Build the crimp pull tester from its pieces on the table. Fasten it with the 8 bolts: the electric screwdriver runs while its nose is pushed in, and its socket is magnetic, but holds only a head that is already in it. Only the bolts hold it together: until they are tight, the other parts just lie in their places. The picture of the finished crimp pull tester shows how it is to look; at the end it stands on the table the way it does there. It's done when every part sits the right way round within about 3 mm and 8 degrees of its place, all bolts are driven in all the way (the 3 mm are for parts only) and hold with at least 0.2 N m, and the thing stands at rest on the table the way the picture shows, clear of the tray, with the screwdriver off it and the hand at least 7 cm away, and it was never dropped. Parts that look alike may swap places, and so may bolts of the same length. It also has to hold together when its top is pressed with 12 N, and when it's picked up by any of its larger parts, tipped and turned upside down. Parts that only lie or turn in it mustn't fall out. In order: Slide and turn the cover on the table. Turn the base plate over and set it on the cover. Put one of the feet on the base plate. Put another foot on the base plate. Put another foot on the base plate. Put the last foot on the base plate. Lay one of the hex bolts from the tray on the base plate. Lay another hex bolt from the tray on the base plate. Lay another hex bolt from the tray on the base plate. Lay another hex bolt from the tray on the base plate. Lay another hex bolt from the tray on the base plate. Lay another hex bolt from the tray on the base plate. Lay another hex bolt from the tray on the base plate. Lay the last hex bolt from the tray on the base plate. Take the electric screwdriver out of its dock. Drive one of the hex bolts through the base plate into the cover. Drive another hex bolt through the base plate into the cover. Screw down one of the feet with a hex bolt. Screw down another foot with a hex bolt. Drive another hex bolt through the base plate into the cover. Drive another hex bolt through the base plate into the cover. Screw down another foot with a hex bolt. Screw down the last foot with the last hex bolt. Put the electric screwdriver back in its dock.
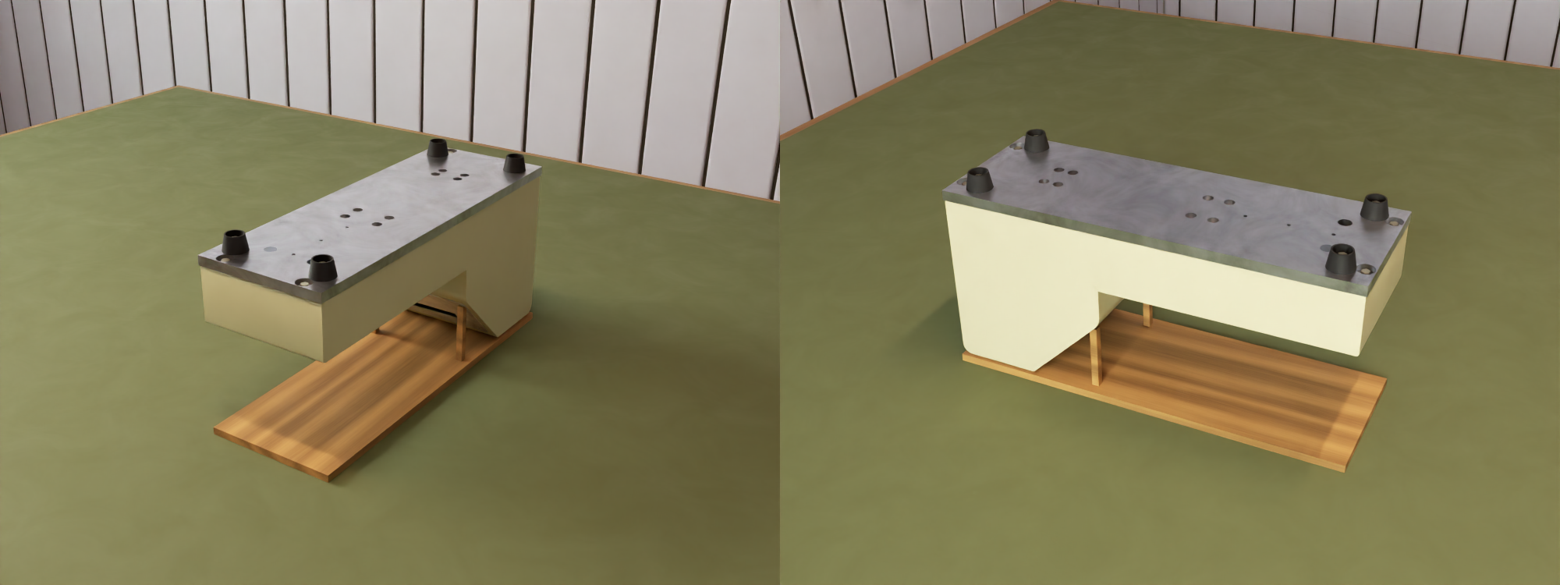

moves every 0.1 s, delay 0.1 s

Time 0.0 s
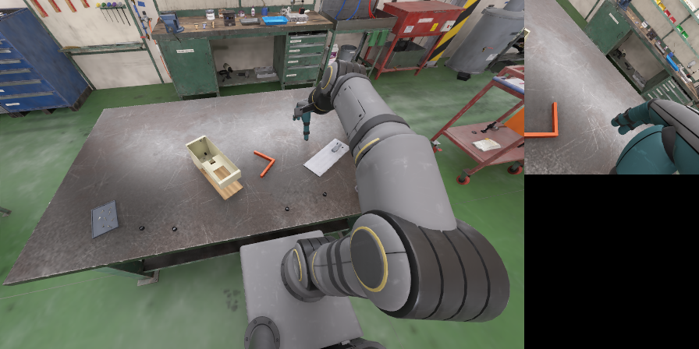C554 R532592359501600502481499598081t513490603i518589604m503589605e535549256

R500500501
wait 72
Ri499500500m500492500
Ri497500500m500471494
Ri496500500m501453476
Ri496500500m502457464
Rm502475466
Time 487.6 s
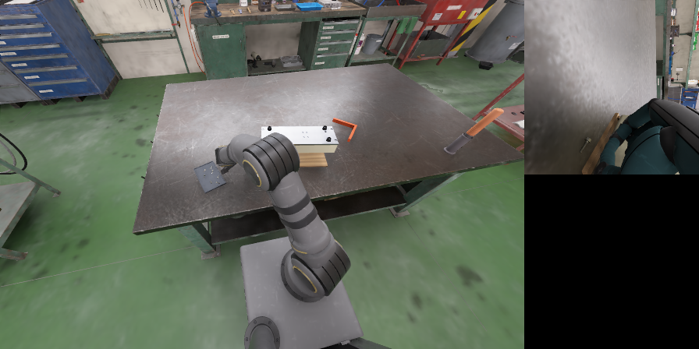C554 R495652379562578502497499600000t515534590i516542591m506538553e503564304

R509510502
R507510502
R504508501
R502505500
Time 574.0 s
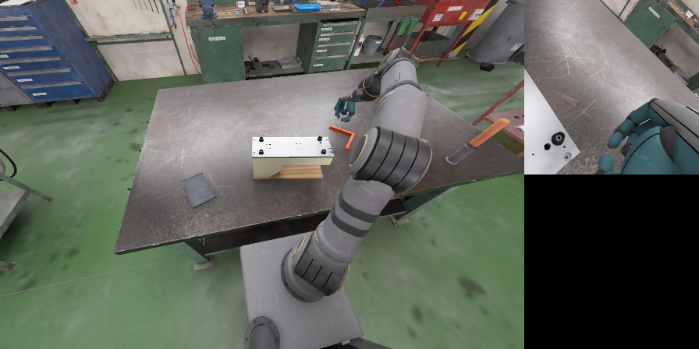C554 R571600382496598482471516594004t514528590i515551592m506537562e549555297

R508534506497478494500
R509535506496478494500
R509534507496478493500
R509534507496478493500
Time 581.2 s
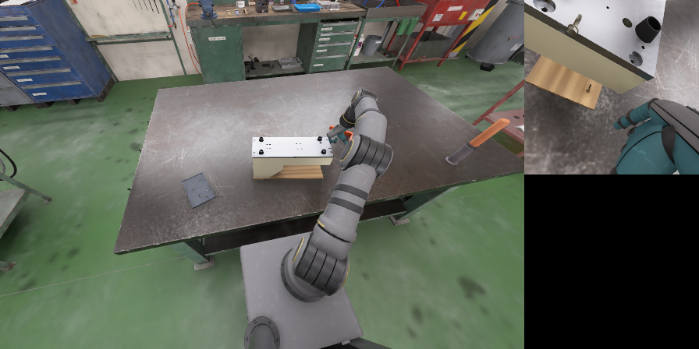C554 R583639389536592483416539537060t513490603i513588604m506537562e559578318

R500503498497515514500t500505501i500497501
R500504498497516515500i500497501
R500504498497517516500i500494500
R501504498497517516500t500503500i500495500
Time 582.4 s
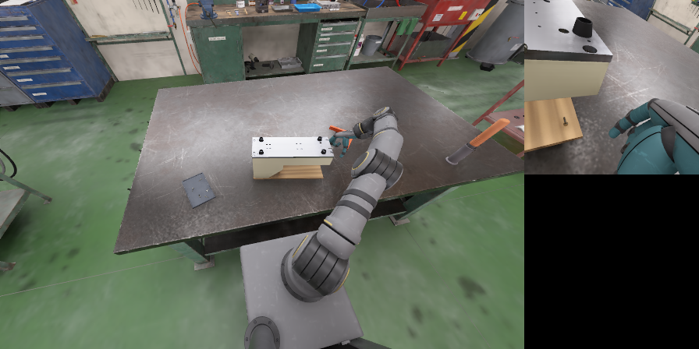C554 R581644386475592470436507576040t513502605i513573605m506537562e571589316

R501505496496516515500t500506500i500495500
R500505496496517515500t500502500i500495500
R500505496496517515500t500507500i500495500
R500505496497517516500t500503500i500495500
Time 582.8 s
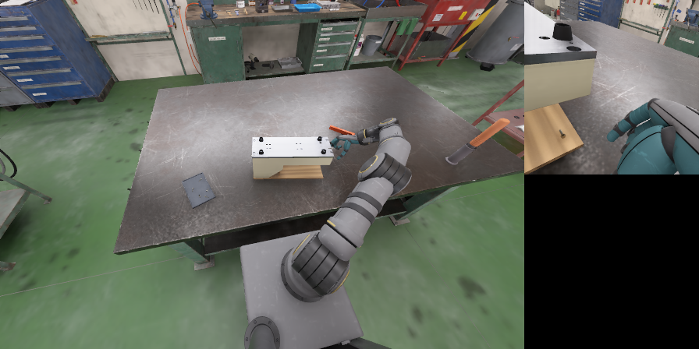C554 R580646385451583474453500588030t513509605i513566605m506537562e576589312

R500505496497517516500t500507500i500495500
R500506496497517516500t500504500i500496500
R499506496497517515500t500504500i500495500
R499506496496517515500t500504500i500496500
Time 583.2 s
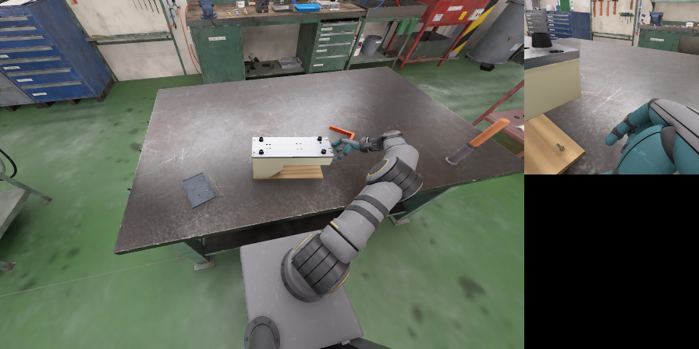C554 R580647384433572482471497596021t513515605i513561605m506537562e579588308

R499506496496517515500t500505500i500495500
R499506496497516515500t500505500i500496500
R500505496497515514500t500505500i500495500
R500504496498513512500t500506500
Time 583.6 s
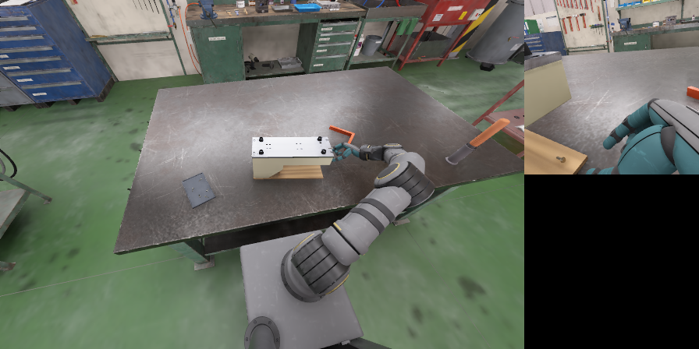C554 R579649383421560491487497599015t513519605i513556606m506537562e581588305

R500503497498509509500t500503499i500497499
Rt500505499i500495499m500500499
Rt500502500i499500500m500500501
hold
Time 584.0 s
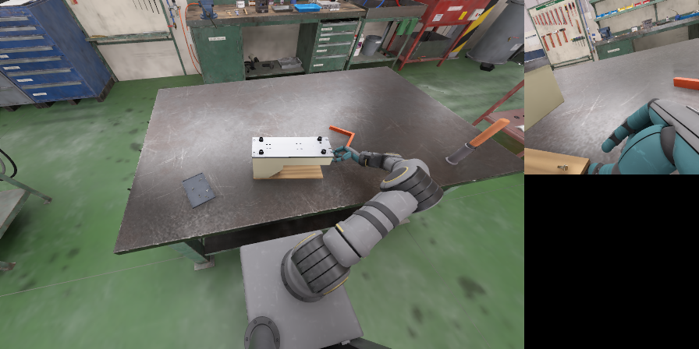C554 R578650382414551500500499600007t513525604i513551605m506537562e583587302

hold
Ri500501500
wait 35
R498500501
R491502500
R483504500
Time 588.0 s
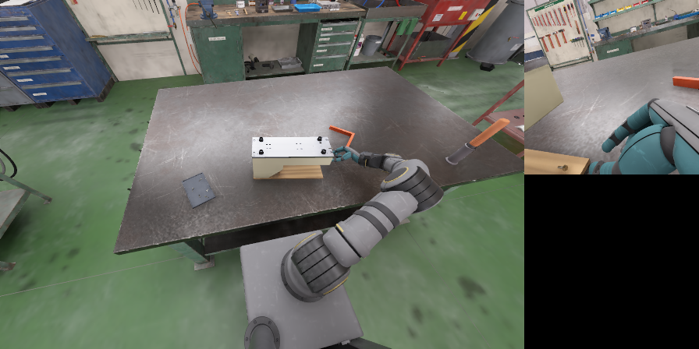C554 R578650382414551500500499600007t513525605i513553605m506537563e583587302

R477504500
R474504500
R473504500
R473505499
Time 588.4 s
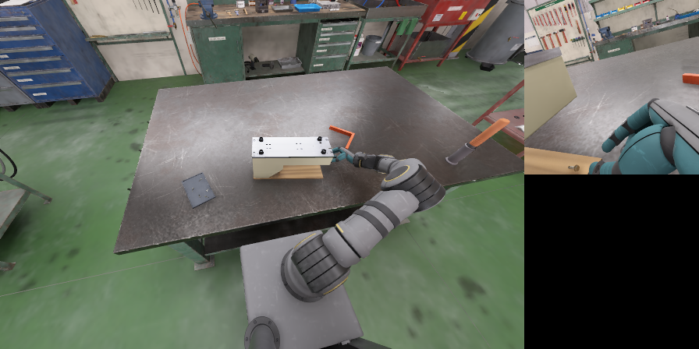C554 R572651382414550500500499600007t513525605i513553605m506537563e582585301

R474505500
R475505500
R481508500
R487510500
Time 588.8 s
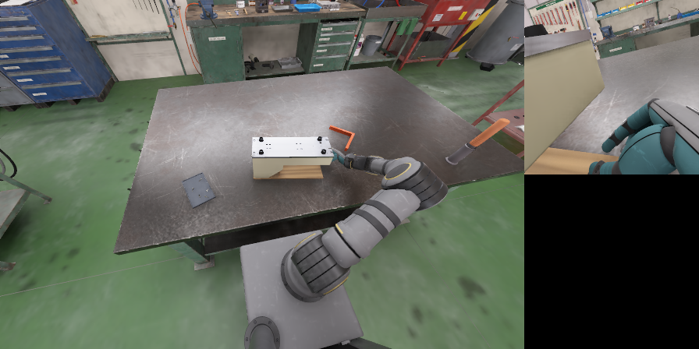C554 R564653382414550500500499600007t513525605i513553605m506537563e581582301

R493508501
hold
hold
hold
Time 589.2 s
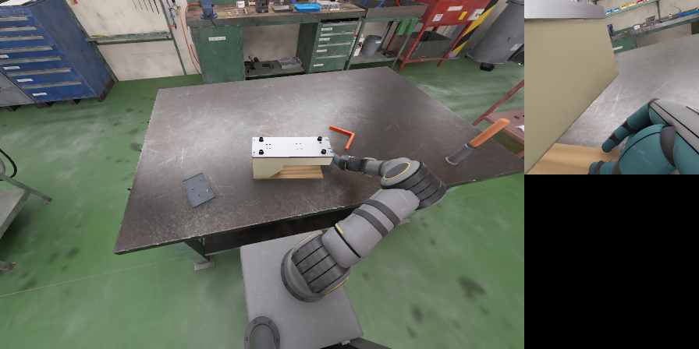C554 R560655382414551500500499600007t513525605i513553605m506537563e581583302

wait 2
R500500499
R500501499
R500502499
R500503500
R500503500
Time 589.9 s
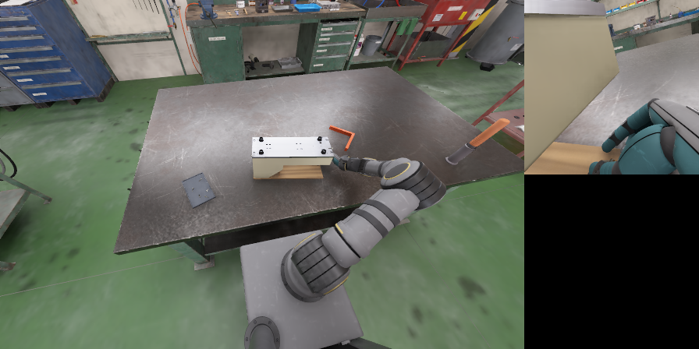C554 R560656381414551500500499600007t513525605i513553605m506537563e581583302

R500503500
R500503500
R500500500
hold
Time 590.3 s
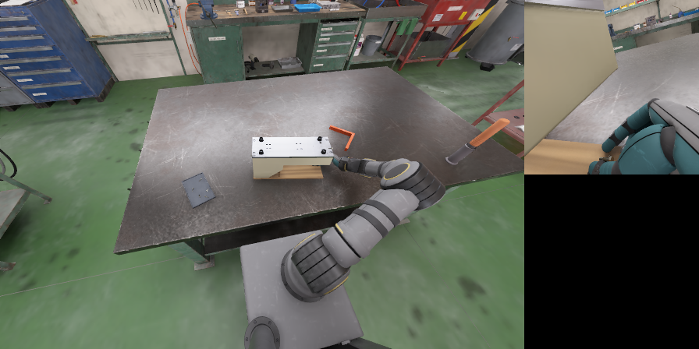C554 R560657381414550500500499600007t514526605i513553605m506537563e581584302

Rt498500499
hold
hold
Rt498500500
hold
Rt499500500i500499500m500500499
R500499500i500501500
Rt499500500i500501500
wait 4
Ri500499500
Rt500502500i500497500
Rt500504500i500496500
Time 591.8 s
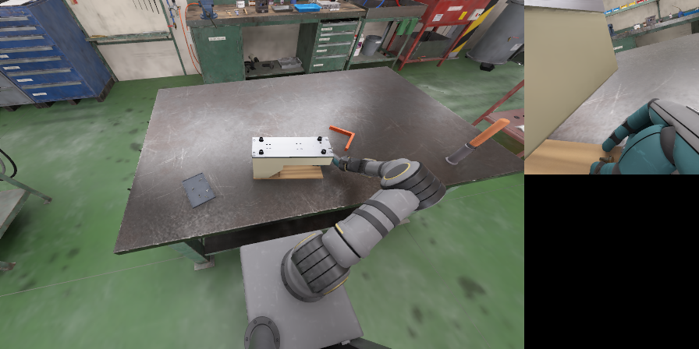C554 R560656381414551500500499600007t512526604i513553605m506537562e581583302

Ri500496500
Ri500497499
Rt501503499i501496499m500500498
Rm500500497
